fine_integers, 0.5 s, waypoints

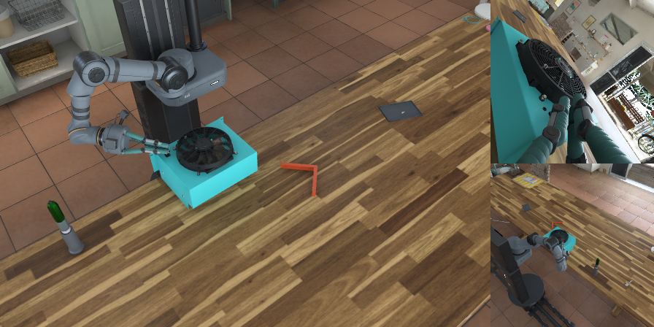R 393 -255 173, 74 66 -11, 8 7 99, 8. Base. Camera 1427 -660 1205, -56 40 -72, 61 79 -4
39268,-25525,17290,8170,18329,16393,815,0,0,0

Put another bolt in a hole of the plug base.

39060,-25151,16061,8181,18356,16377,623,0,11,0
